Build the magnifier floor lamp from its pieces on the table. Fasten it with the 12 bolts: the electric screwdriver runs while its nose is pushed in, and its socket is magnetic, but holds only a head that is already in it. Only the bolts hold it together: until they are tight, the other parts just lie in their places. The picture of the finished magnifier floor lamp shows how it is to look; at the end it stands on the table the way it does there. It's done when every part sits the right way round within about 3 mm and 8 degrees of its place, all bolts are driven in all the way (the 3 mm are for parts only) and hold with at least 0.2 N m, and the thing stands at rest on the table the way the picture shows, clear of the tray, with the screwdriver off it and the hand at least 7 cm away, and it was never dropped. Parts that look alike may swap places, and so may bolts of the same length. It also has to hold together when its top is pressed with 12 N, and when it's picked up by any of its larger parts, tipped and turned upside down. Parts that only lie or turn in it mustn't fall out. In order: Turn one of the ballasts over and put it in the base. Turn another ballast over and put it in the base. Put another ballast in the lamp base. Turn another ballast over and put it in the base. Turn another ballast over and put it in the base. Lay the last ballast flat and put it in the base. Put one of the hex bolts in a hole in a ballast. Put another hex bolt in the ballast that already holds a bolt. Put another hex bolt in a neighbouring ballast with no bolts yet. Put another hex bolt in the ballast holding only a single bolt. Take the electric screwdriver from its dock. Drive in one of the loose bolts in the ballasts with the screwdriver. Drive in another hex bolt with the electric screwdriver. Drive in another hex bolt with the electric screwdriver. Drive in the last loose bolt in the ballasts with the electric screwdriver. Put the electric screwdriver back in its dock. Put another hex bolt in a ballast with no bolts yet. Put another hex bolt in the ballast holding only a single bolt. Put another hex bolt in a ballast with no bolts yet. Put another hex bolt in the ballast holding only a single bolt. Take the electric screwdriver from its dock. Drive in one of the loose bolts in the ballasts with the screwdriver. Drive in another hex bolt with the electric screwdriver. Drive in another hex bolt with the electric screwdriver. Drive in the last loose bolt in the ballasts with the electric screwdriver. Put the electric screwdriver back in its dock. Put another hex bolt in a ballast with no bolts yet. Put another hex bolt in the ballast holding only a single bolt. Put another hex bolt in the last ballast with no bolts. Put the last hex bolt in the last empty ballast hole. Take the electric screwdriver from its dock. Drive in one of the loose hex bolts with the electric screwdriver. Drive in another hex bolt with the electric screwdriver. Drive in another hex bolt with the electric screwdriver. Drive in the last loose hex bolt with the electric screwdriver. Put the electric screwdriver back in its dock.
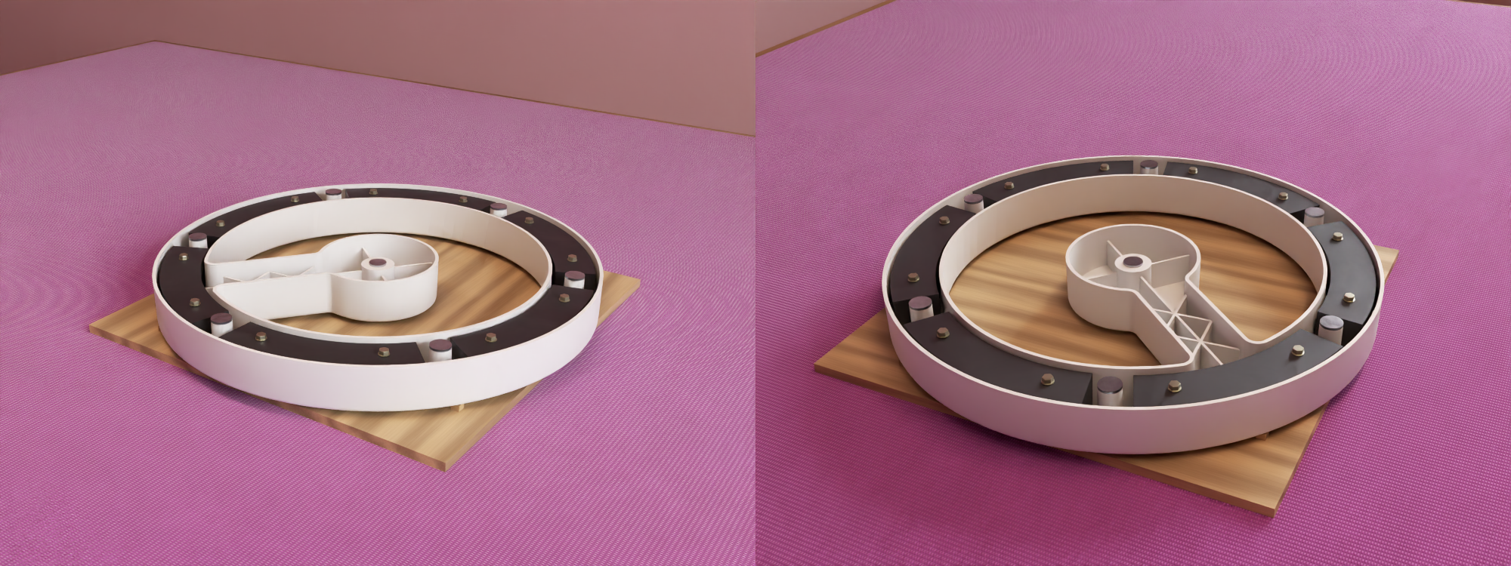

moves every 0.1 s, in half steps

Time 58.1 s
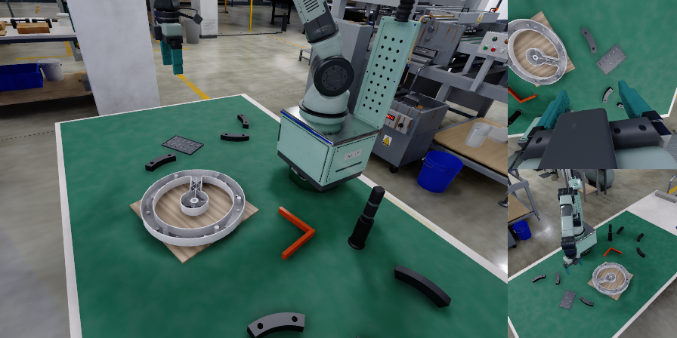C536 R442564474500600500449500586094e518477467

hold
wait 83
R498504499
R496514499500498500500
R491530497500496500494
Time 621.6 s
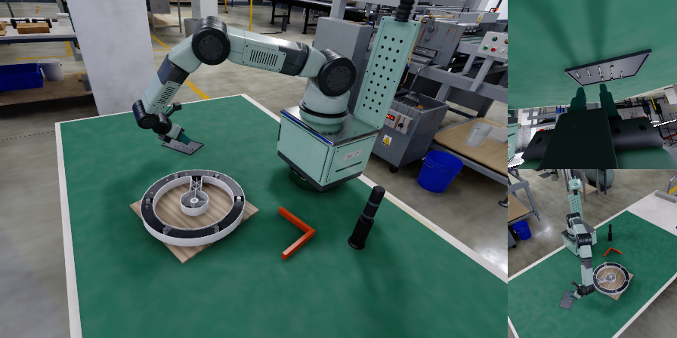C536 R442640494536571560414500551028e476539452

R502512552520498490500
R502510535513500492500
R501506520508500496500
hold
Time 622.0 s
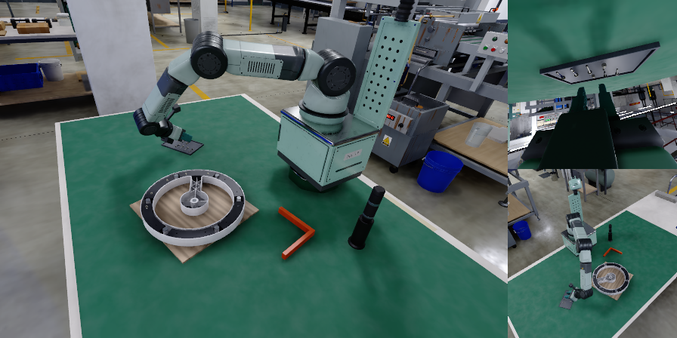C536 R442643502540562568414500551025e474547452

hold
R500500500
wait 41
R500500500500500500486
R499504502
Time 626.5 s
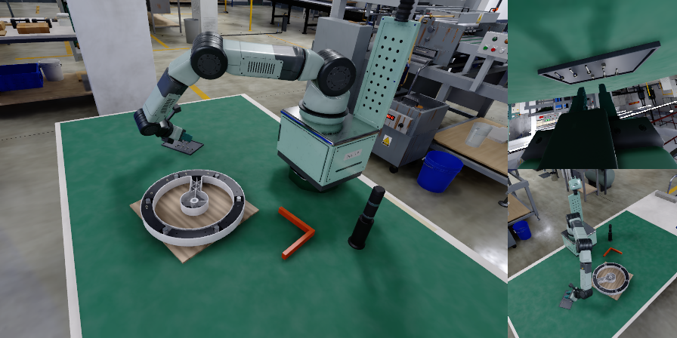C536 R442643502540562568414499551023e474547452

R501506504
R500510506
R499514508
R499514508
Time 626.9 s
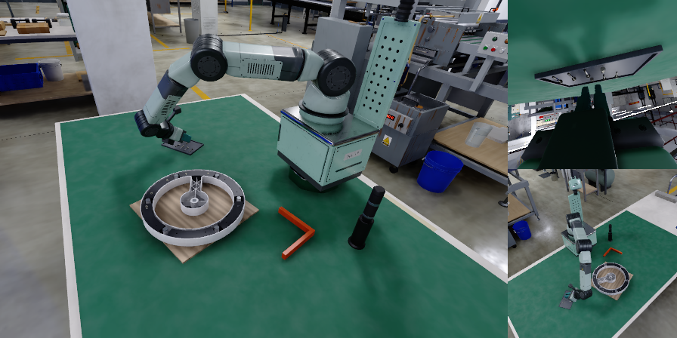C536 R442645503540562568414499551011e474549453

R500514506
R501512503
R500510500
R498508499
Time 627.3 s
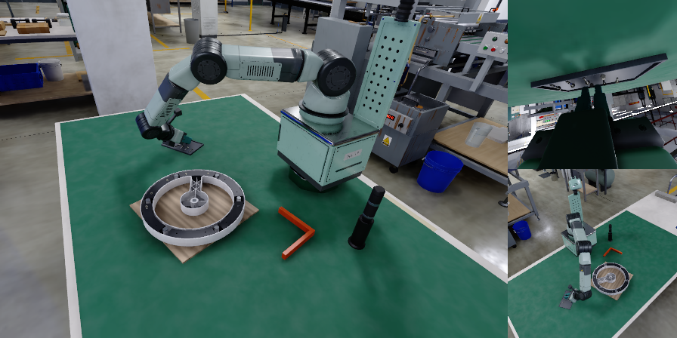C536 R442647504540562568414499551011e474552454

R500506500
hold
hold
R500500500500500500489
hold
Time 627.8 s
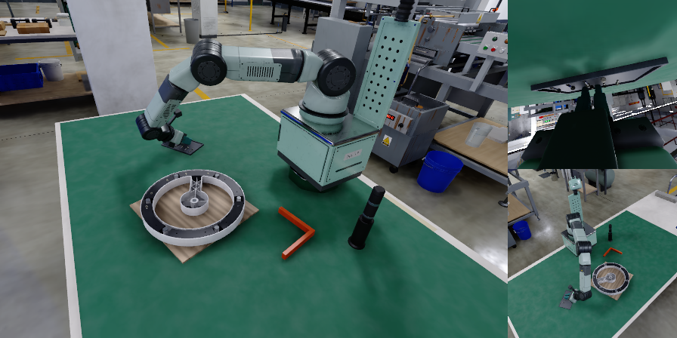C536 R442648504540562568414499551011e474552454

hold
hold
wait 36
R500498500
R500494500
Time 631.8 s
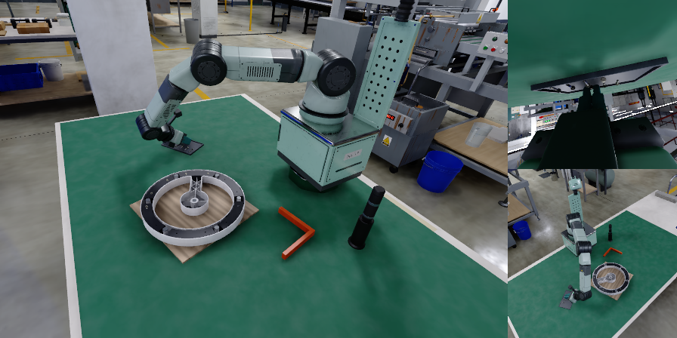C536 R442648504540562568414499551006e474552454

R499488491497500501500
R499482478492500504500
R502476460487500506500
R503474439481500510500
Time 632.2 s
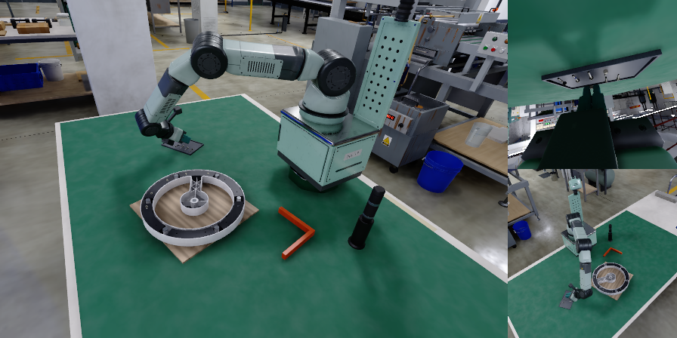C536 R442644500538566565414500551006e474546453

R503474420476500513500
R503476410473500516500
R504480401469502516500
R503482397469502516500
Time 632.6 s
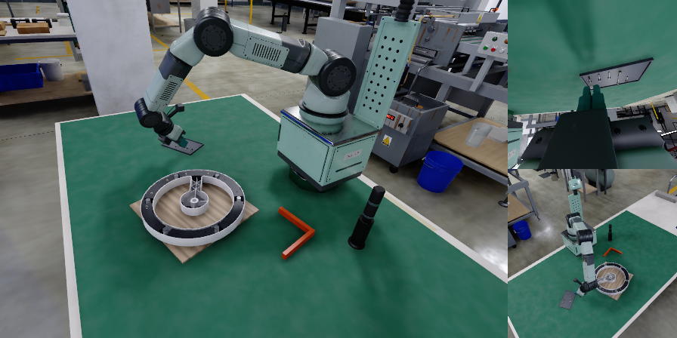C536 R443639481530581551414500551006e478530449

R504484395468502518500
R504486395468500518500
R503486397468500518500
R504488395468500518500
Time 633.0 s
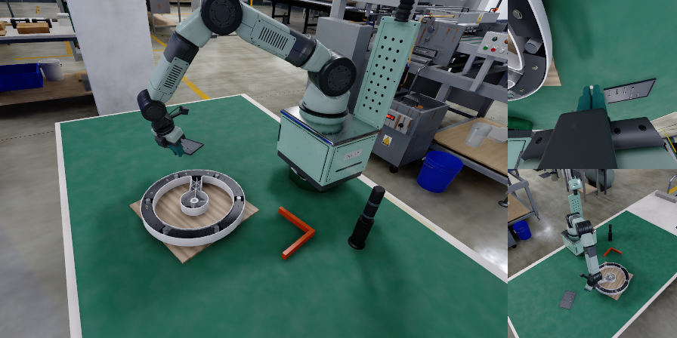C536 R444636459518594530414500551006e483517448

R504490395466500517500
R502492394466500517500
R501494396469500516500
R503496397468500518500
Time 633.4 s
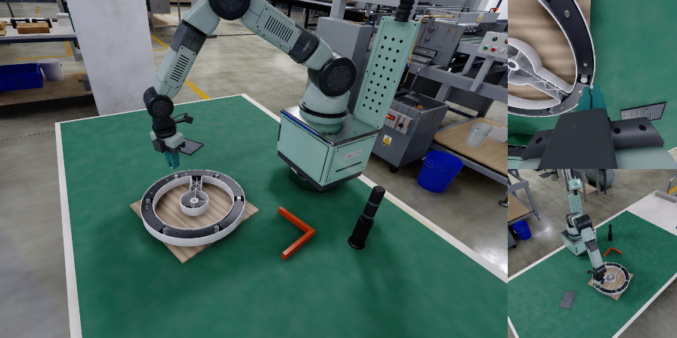C536 R444634436505600507414501551006e487510448

R503496397468500518500
R503498397468500518500
R503500399469500516500
R501502396468500518500
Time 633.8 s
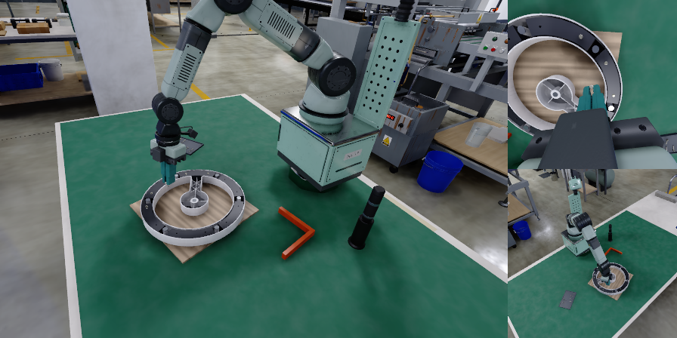C536 R445634414492598484414501551006e488509449

R503502397468500518500
R503504397468500518500
R503506403470500517500
R503508414474500514500
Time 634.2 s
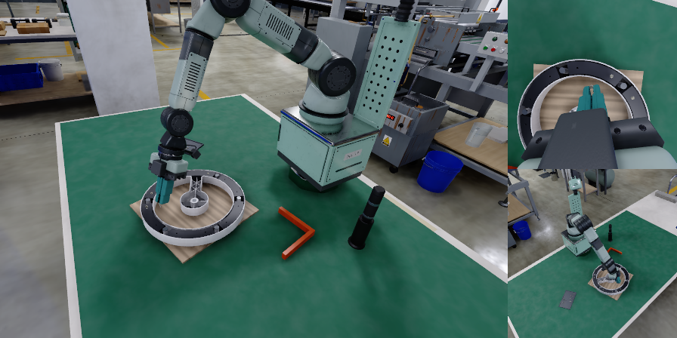C536 R445635392479591463414501550006e486513448

R502506435479500511500
R500504458484500509500
R500502477
hold
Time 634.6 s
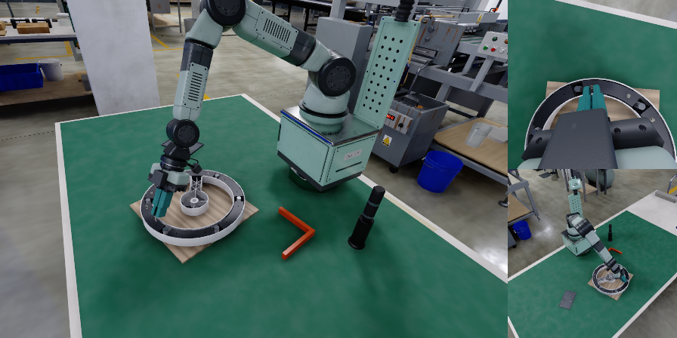C536 R446635382474584453414501550006e484517447

hold
hold
hold
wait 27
R500502500
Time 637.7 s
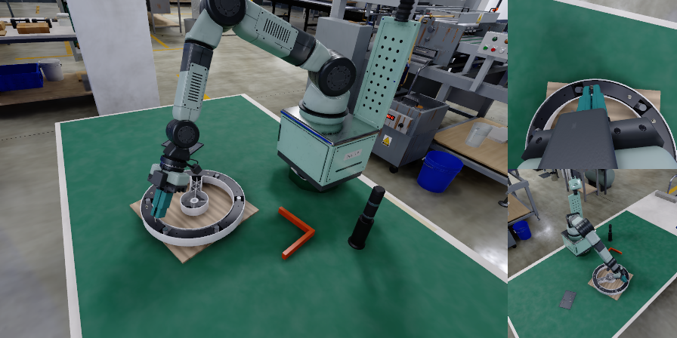C536 R446636382474584453414501550006e484517447

R501504498
R499506497
R498508499
R500508500
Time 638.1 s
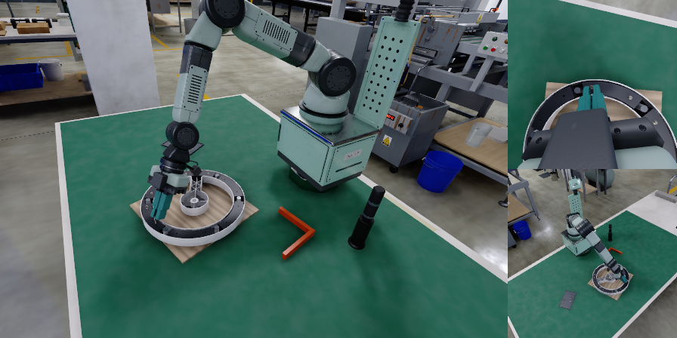C536 R445637382474584453414501550006e483518447

R500508500
R500508500
R500506500
R500504500
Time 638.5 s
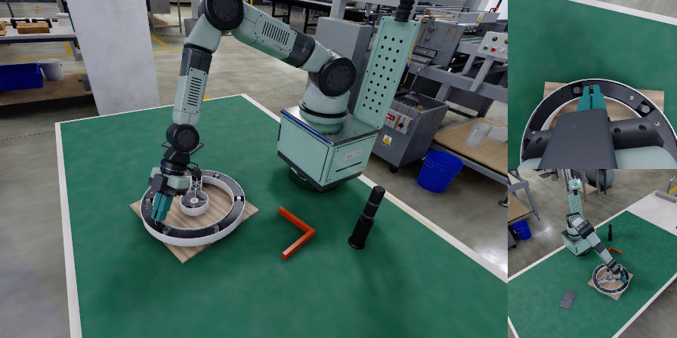C536 R446638382474584453414501550006e483519447

R500504500
R500504500
R500504500
hold
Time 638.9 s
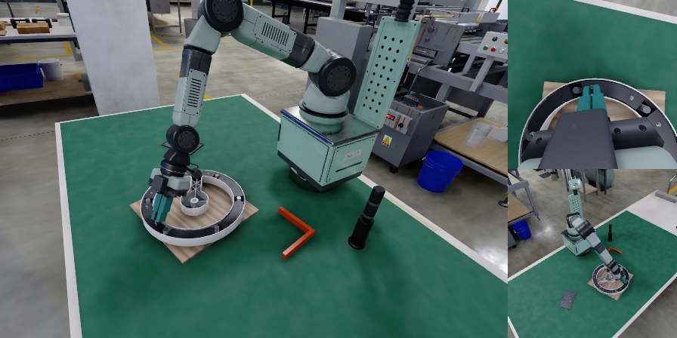C536 R446639382474584453414501550006e482520447

hold
hold
hold
hold
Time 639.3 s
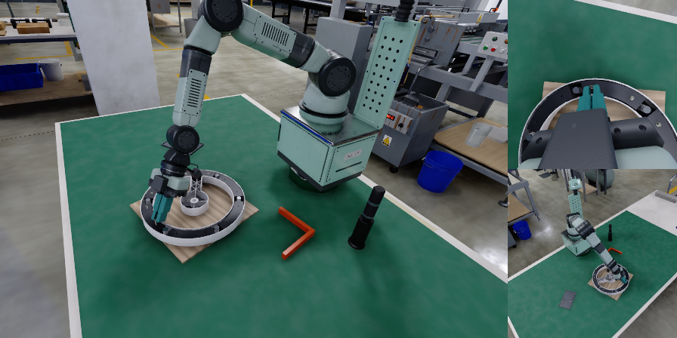C536 R446639382474584453414501550006e482520446

hold
hold
hold
R500500500499500502514
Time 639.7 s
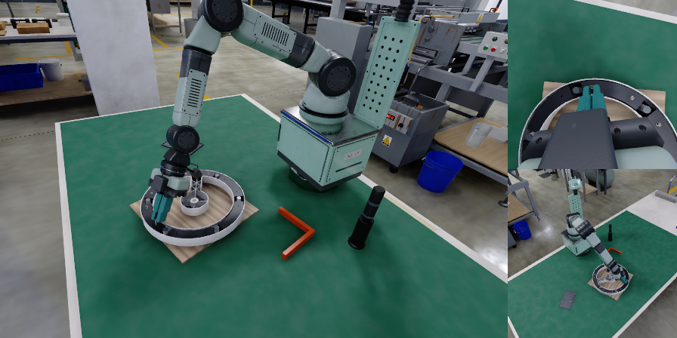C536 R446639382474584453414501550006e482520446

R500500500499500502505
hold
hold
hold
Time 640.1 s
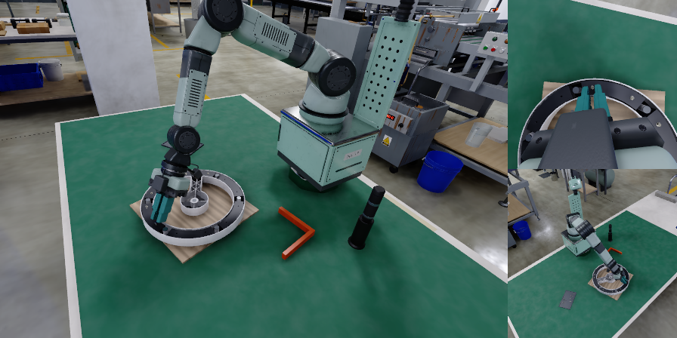C536 R446639382473584453414501550011e482520446

hold
hold
hold
hold
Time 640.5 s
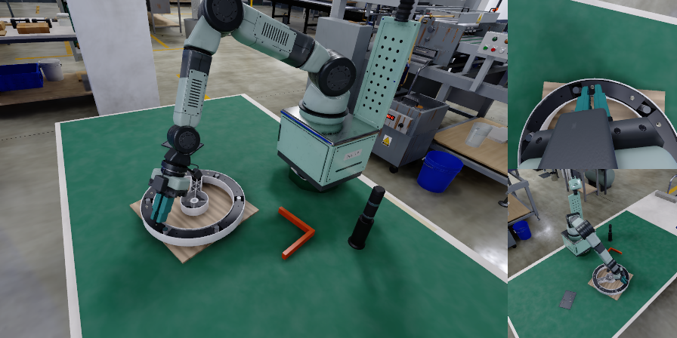C536 R446639382473584453414501550011e482520446

hold
hold
hold
hold
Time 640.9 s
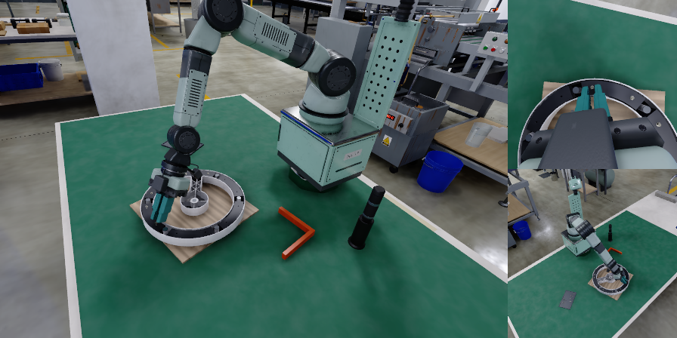C536 R446639382473584453414501550011e482520446

hold
hold
hold
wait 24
R499498502
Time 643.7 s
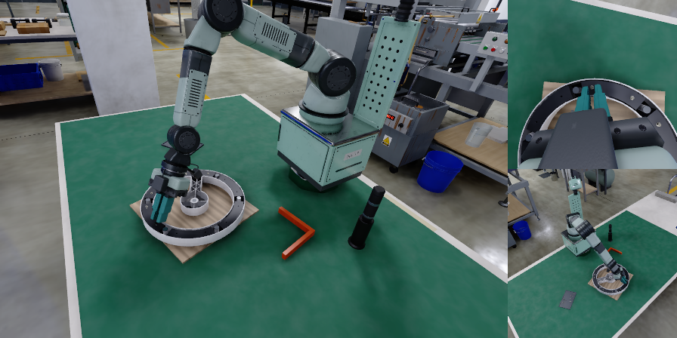C536 R446639382473584453414501550011e482520446

R499494504501500498504
R498488516506500496500
R495484530511500493500
R494484551516500491500
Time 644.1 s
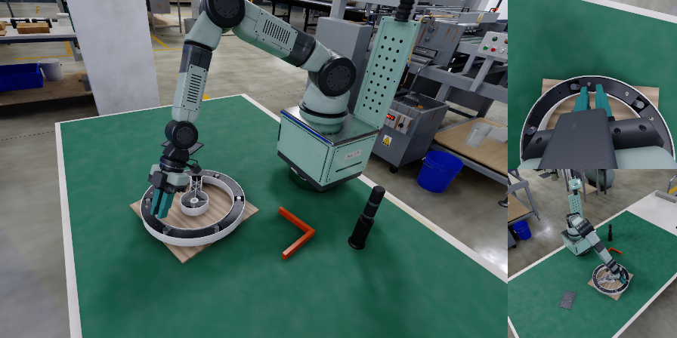C536 R445637385476586456414501550015e484517447

R491486571522500487500
R491490584527500484500
R488490593530500483500
R489494594532500482500
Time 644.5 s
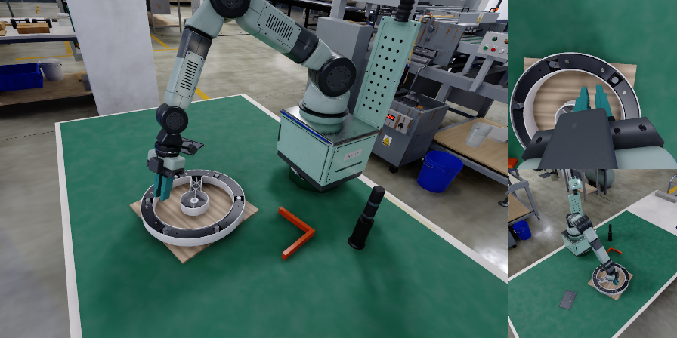C536 R443634403485595473414501550015e486511449

R487496595532500482505
R489496594532500482500
R490498598532500482503
R491500595532500482500
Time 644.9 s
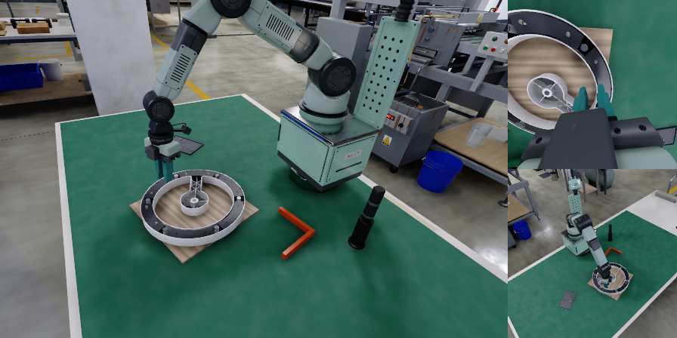C536 R441634423498600495414501551020e487511448

R490502598532500482500
R489504596532498482500
R488506598532498482503
R489508596532500482500
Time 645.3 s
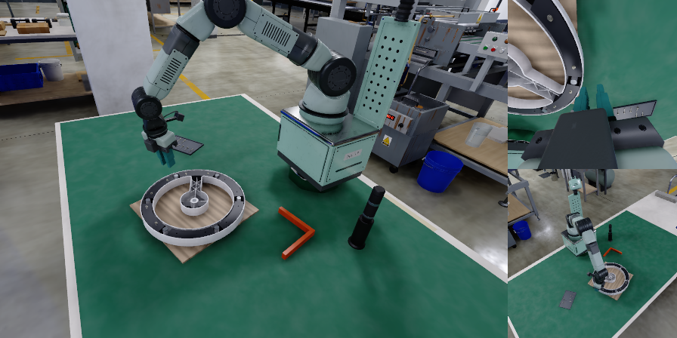C536 R439634444512597519414501550018e484516447

R489508594531500484504
R489512594532500482500
R488512591531500484500
R488514593532498482500
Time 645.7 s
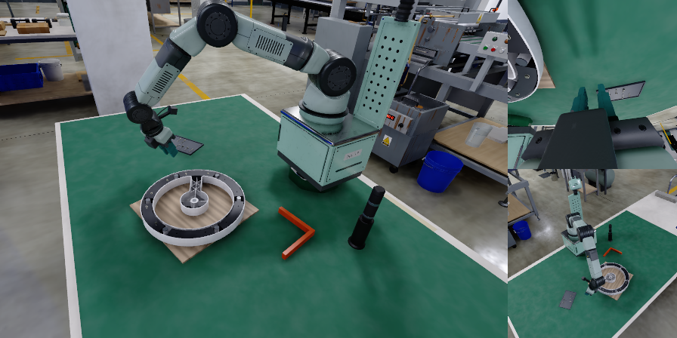C536 R436636464524588540414501551022e480527447

R488516593532498482503
R489518594531500484500
R489518594531500484500
R490518586529500485500
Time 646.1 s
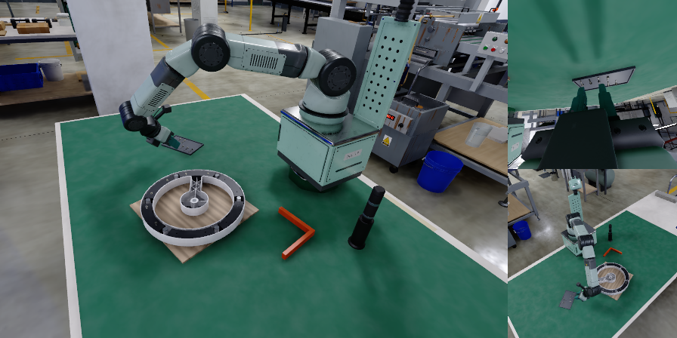C536 R434640484535573559414500551025e475544449

R493516568524498487500
R494512547516498491500
R494508528510500495500
R496504516
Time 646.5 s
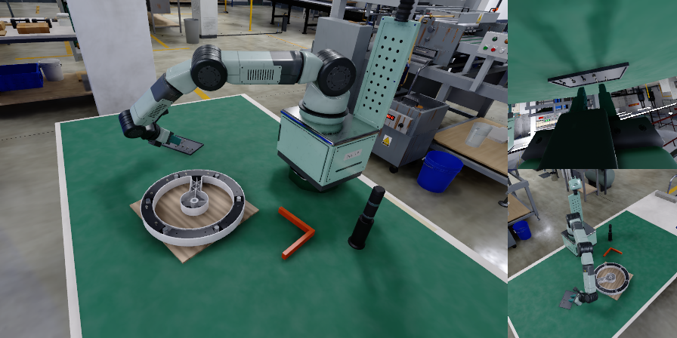C536 R432642495540562568414500550025e474556452

hold
hold
hold
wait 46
R500500500500500500486
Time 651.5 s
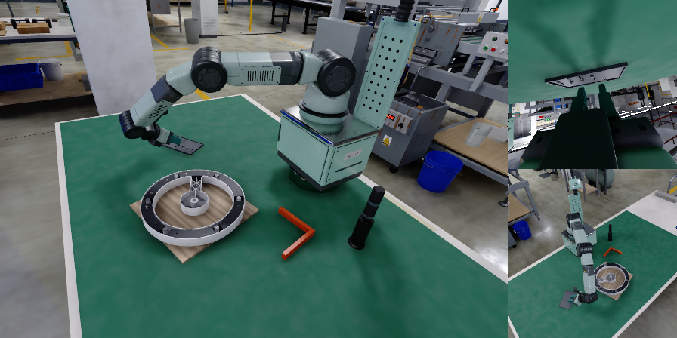C536 R432643496539562568414500550025e474557452

R500502500
R499506502
R500512506
R501514509
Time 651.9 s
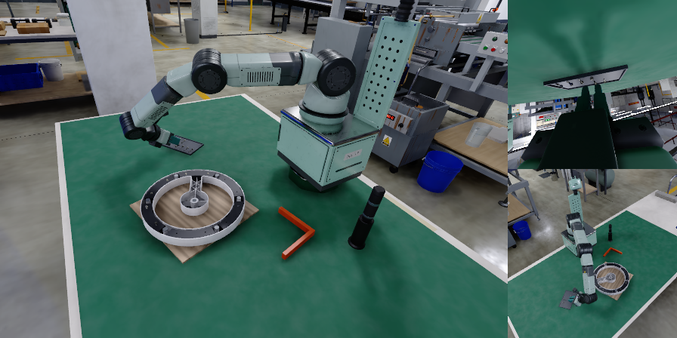C536 R432644496540562568414500551011e474558453

R499516508
R501514504
R501512503
R500510500
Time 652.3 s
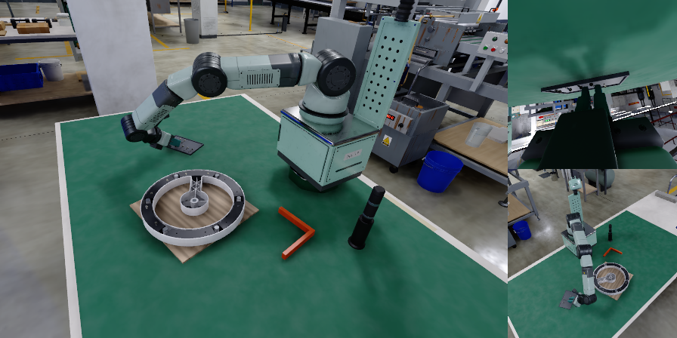C536 R432647497540562568414500551011e474561454

R500508500
R500506500
hold
hold
